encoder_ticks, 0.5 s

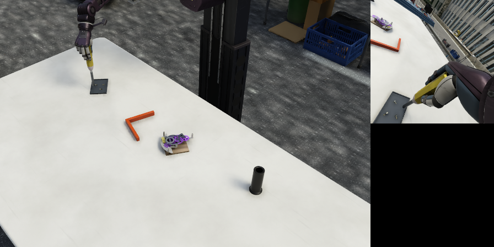R joints 48 49 -60 88 79 -46 -20, 542 -161 184, 4 11 -99, 68 73 10, 21, tips 13 13 104, 20 45 105, 5 47 105, -8 36 47, -18 35 42. Torso joints 768. Base. Camera 1091 1340 1164, -44 -61 -66, -81 58 1
2597,2600,1371,3051,2950,1528,1822,21,13,13,104,20,45,105,5,47,105,-8,36,47,-18,35,42,768,0,0,2048

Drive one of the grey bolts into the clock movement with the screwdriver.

2553,2664,1352,3195,2870,1557,1944,6,13,25,102,19,39,103,5,39,101,-8,36,47,-18,34,43,769,0,0,2048
